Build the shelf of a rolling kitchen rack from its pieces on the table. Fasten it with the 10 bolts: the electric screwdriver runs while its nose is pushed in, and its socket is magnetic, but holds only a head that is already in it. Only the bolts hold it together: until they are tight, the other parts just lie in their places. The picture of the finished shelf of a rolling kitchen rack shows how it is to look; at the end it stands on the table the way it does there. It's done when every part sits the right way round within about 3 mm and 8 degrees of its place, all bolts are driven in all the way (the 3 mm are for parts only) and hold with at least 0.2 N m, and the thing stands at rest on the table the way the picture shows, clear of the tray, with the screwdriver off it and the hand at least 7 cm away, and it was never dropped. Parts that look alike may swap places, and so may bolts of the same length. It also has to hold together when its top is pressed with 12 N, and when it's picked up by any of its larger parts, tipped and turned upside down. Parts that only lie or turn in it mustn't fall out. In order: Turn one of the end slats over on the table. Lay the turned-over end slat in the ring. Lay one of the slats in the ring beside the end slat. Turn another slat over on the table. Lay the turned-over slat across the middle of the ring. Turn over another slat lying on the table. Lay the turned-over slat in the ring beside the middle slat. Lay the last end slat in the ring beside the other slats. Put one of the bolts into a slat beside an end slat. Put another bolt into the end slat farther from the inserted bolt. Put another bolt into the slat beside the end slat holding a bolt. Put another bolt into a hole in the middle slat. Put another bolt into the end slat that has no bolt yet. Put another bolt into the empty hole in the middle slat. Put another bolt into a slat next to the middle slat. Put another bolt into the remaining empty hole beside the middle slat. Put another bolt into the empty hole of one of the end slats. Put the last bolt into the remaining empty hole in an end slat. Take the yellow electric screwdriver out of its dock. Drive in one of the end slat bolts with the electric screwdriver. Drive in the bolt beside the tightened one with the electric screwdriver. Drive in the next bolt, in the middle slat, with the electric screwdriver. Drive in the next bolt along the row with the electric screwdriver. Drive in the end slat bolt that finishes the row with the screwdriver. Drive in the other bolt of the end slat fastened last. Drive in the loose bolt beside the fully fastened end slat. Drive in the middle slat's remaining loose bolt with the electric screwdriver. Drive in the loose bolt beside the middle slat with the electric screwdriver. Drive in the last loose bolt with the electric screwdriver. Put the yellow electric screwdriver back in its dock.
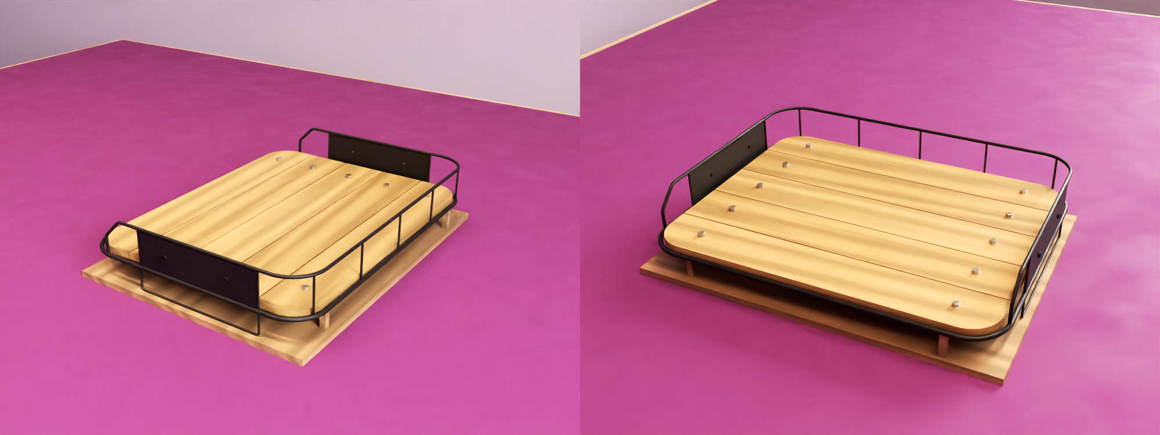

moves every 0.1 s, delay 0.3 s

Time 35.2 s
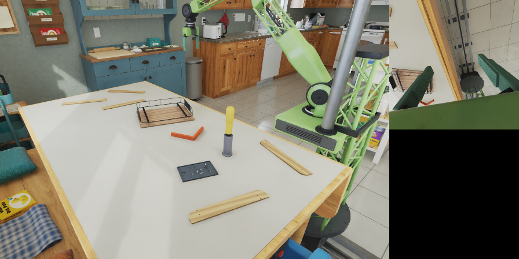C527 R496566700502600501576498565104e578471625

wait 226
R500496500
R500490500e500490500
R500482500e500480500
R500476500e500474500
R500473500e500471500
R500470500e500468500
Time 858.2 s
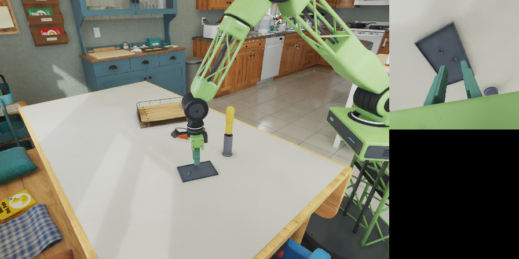C527 R502639452504600499489501599030e561478465

R502500499496514492500
R503500500495514491500
R502500500495515491500
R502500499495515492500
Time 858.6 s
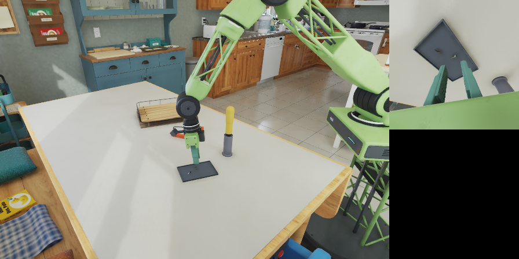C527 R503638452515599492512506599030e559480469

R502500498495514492500
R501499499495514492500
R501499499494514492500
R501499498494514492500
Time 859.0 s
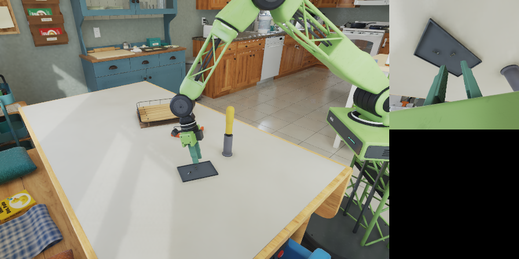C527 R504638452525595481535510593030e556483473

R501499498494514491500
R501499498493514491500
R500499498493514492500
R500499498493514492500
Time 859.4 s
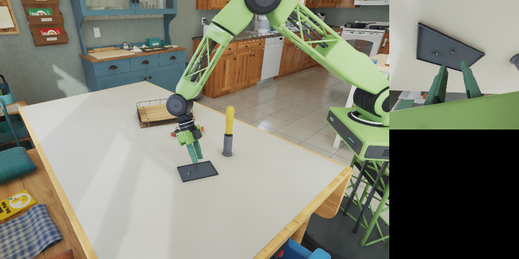C527 R505638451531589466557511581030e552487479

R500498499493514492500
R499499499493514493500
R499499498492514493500
R499499498492514493500
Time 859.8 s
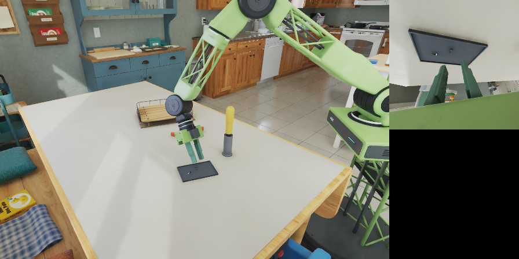C527 R505638450533581452572511568030e550490484

R499498498491514493500
R499498498491514493500
R498498499491513493500
R498498499491513493500
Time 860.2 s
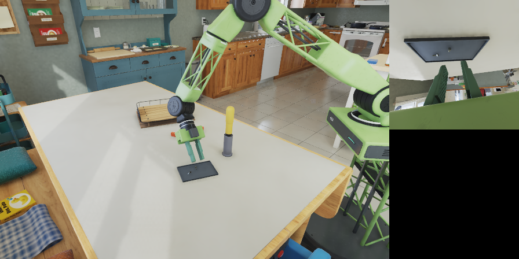C527 R505637449529572437586509550030e548492490

R498498499491513494500
R497499500491513494500
R498503499492511495500
R499508499494508497500
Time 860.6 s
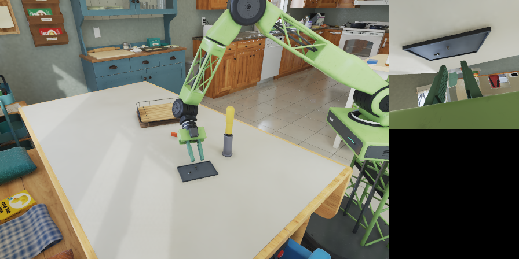C527 R504636448522560423595504531030e546496496

R499510499497505498500
R500510499
R500508499
R500504500
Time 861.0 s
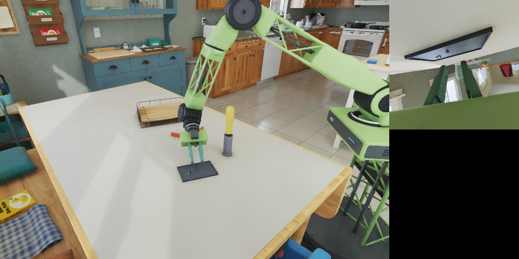C527 R504638447514551415599501516030e544500500

hold
R500500500
hold
hold
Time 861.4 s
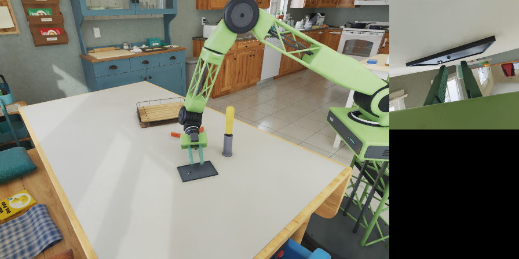C527 R504641447513550415599500515030e543503500

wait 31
R500500500499500500483
R499502501
R498504502500500500488
R497506502
R497507501
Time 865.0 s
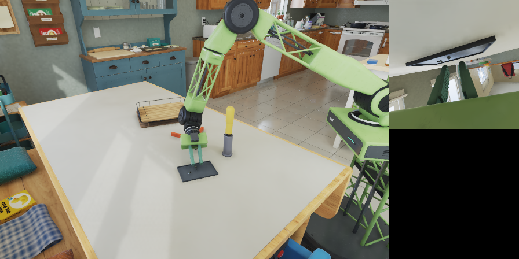C527 R503641447513550414599500515013e542503500

R498507501
R500506500
R501505500
R501504499
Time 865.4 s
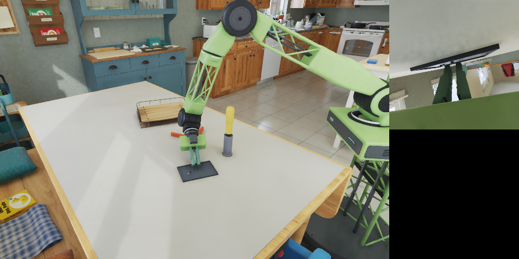C527 R502643448513550414599500515010e541505501

R500503499
R500503499
R500503499500500500495
R500503499500500500495
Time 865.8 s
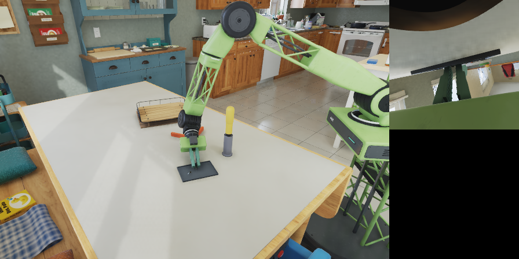C527 R502645448513550414599500515010e541507501

R500503499501500500495
hold
hold
hold
hold
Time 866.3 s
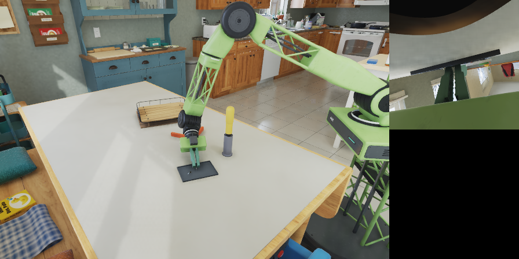C527 R503645448514550414599500516006e540507501

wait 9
R499500499
R499499499
R500497500
R500491501
R500483503501500499500
R499475512503500496500
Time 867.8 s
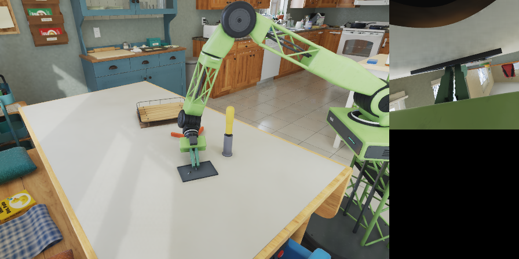C527 R502644447513550414599500515006e541506500

R499468523505499493500
R499469534508499490500
R498473541510500488500
R496479544511501487500
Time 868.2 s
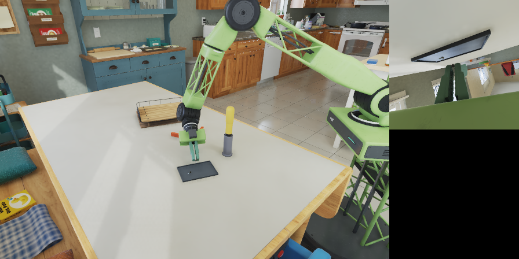C527 R502634453516553417599494516006e545498503

R496483543512501487500
R495488542514502488500
R495491542514502489500
R496494542515503489500
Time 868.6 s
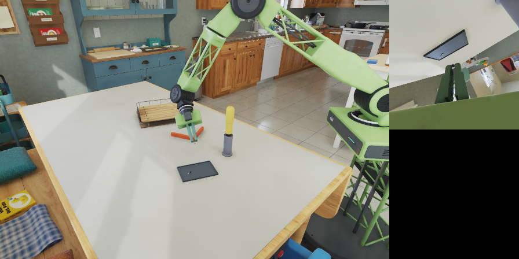C527 R501625469525561425596476512006e550491509

R496498542515504490500
R496499542515504491500
R497501542516504492500
R497502542516505493500
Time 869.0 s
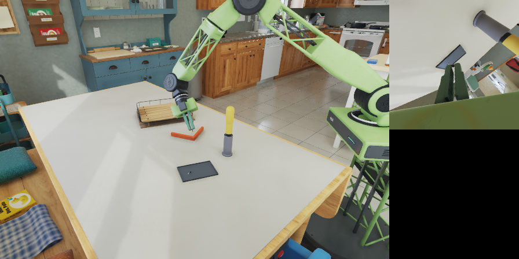C527 R499621488532571438591459500006e553488515

R497501542516506494500
R497502541517506494500
R496503540517506495500
R496504540516506496500
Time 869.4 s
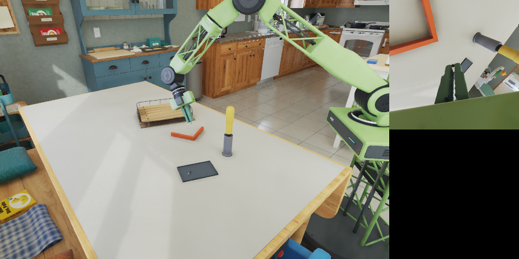C527 R497621507536580452586451483006e554488521

R496505541516507497500
R496505540517508498500
R495505539517508499500
R494505538517507499500
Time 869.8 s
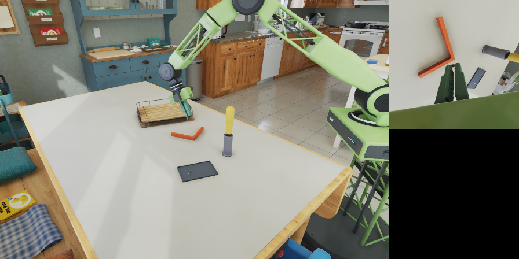C527 R495622525538587469580452463006e554488525

R493506538517508500500
R494506538516508501500
R495505538516508502500
R494504538516508502500
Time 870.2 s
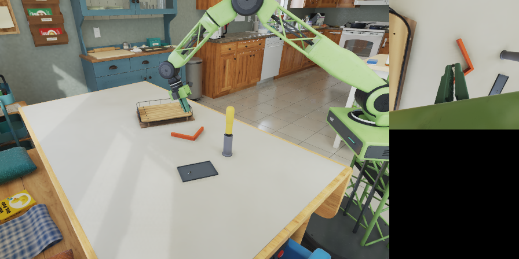C527 R493624544536593489572465440006e554489529

R495504538516509503500
R495505537516509504500
R496506534515508504500
R496511525511505503500
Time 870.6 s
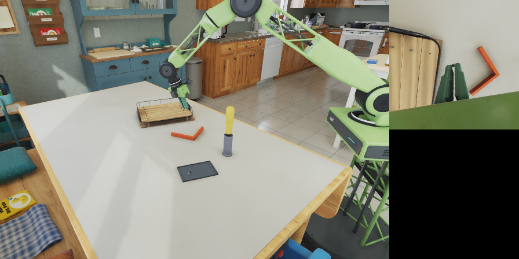C527 R490625559533594504565480427006e554491532

R498516516507503502500
R499517507504502501500
R499513502
R499507500
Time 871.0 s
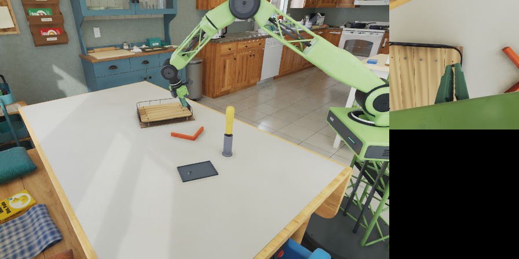C527 R488629572529594519557499418006e553494536

R499504500
R500502499
hold
hold
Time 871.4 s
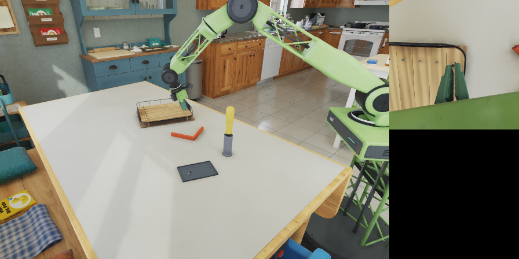C527 R488633573529594520557500418006e552496536

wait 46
R500502500
R500505500
R500507500
R501507500
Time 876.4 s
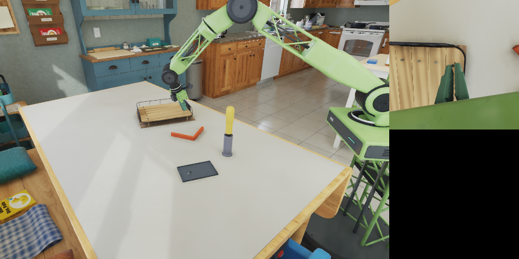C527 R488633573529594520557500418006e552496536

R501507500
R500506500
R500504500
R500502500
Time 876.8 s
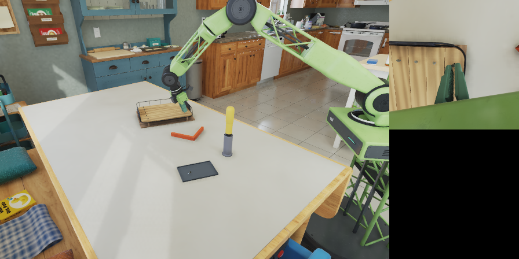C527 R488636573529594520557500418006e551498536

hold
hold
hold
hold
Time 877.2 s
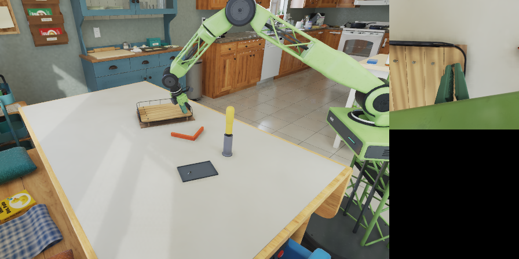C527 R488638573529594520557500418006e550499536

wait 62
R500502500
R500504500
R500506500
R500505500e501507500
hold
hold
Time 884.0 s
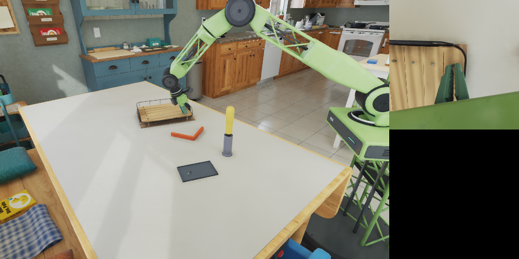C527 R488639573529594520557500418006e550500536

hold
hold
hold
hold
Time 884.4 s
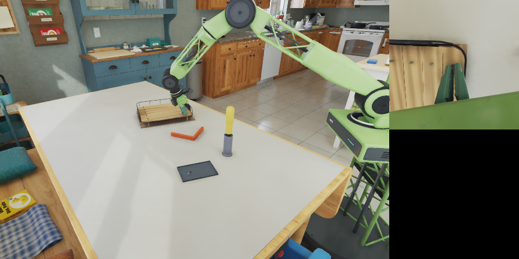C527 R488639573529594520557500418006e550501536

hold
hold
hold
hold
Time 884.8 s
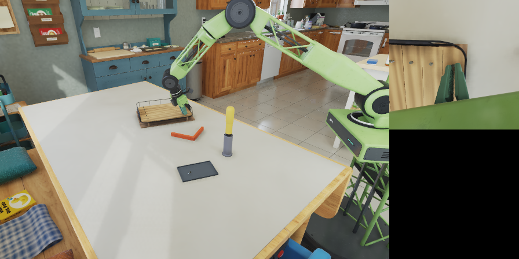C527 R488640573529594520557500418006e550501536

hold
hold
hold
hold
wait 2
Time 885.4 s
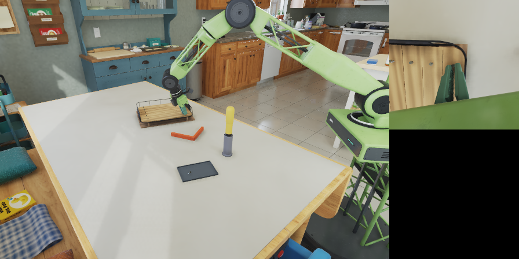C527 R488640573529594520557500418006e550501536

hold
hold
hold
hold
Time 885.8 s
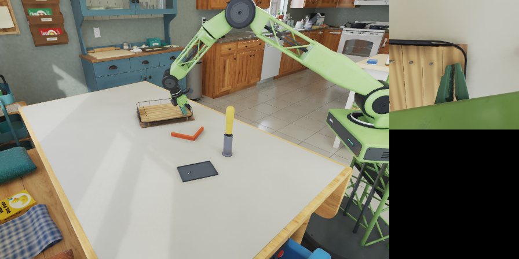C527 R488640573529594520557500418006e550501536

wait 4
R500500500500500500505
hold
hold
hold
R500499500500500500505
R500498500
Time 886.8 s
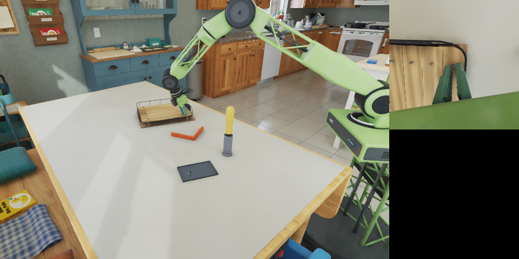C527 R488640573529594520557500418011e550501536

R499497500
hold
hold
hold
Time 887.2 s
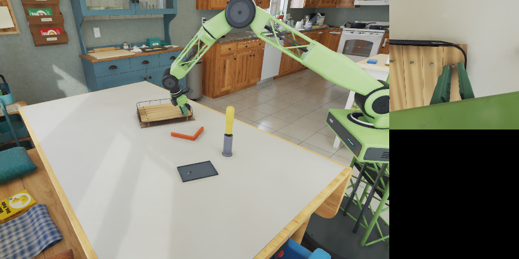C527 R488639573529594520557500418016e551501536

hold
hold
hold
hold
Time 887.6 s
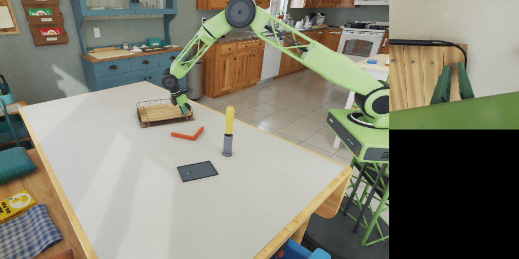C527 R488639573529594520557500418016e551501536

hold
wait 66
R500498500
R501491500
R501482499
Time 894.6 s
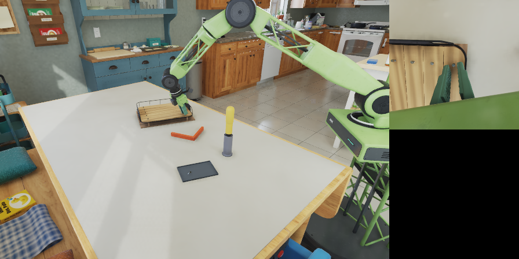C527 R488639573529594520557500418016e551501536

R500475493500499500500
R500475483499498501500
R502484468498498502500
R503496457497497503504
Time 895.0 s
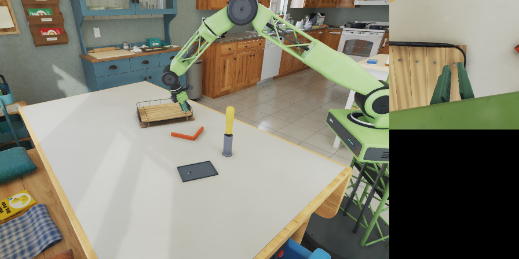C527 R488633572529594520557500418016e552498536

R502504450497496503500
R501504448497496504513
R501504448496496504500
R502504448496496504500
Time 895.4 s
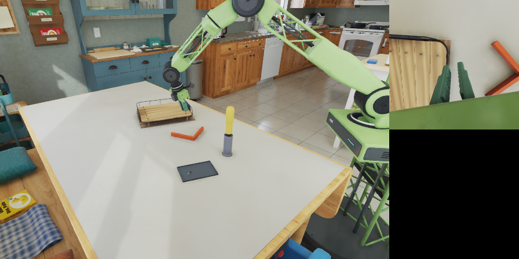C527 R489629557524595518561500420021e555490528

R502504448496496503500
R501504447497496503500
R501505449497497503500
R503504449496497503500
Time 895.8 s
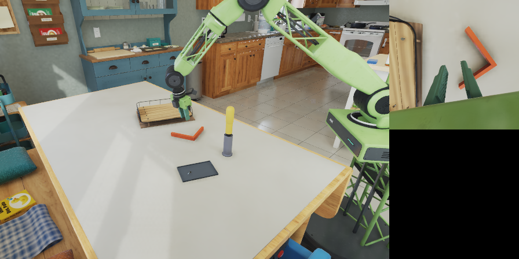C527 R490631531517597514566499425030e556484512

R502503450496497503500
R502501449496497504500
R503501448497496504500
R504502447497496503500
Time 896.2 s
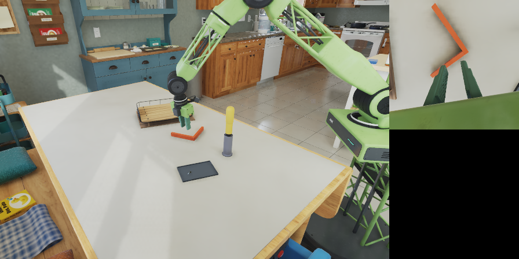C527 R491632509512599510570499429030e557481499

R503503446497497503500
R502503447496497503500
R502503448496497503500
R502506448497497503500
